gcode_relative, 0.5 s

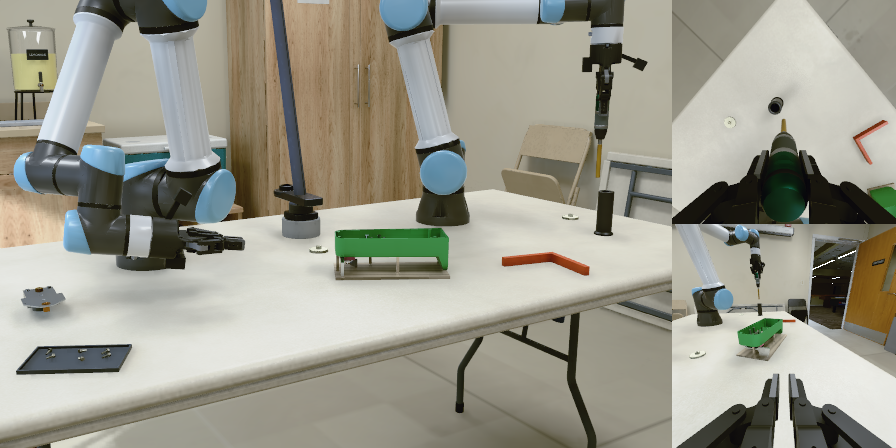R 399 -366 109, 23 96 -15, 97 -23 0, 10. L 408 637 333, 1 1 -100, 71 -71 0, 33. Camera 1699 -909 452, -84 50 -21, 51 86 0

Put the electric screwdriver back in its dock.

T1 G91 G1 X0.0 Y0.1 Z0.0
T2 G91 G1 X-1.5 Y29.6 Z-22.5 A0.0 B-0.3 C4.1 S23.0
